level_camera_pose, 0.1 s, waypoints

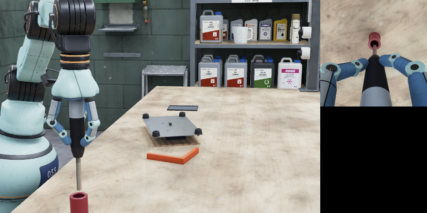R -178 265 915, -3 100 0, 91 3 41, 23, tips 0 -18 145, 20 7 146, -16 12 146. Base. Camera 1244, 0 21 98, 100 1 0
R455566479497600500591503541023t500500500i500500500m500500500 B500500500

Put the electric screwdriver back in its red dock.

R455572479498600499591502542009t500526483i462486473m534480471
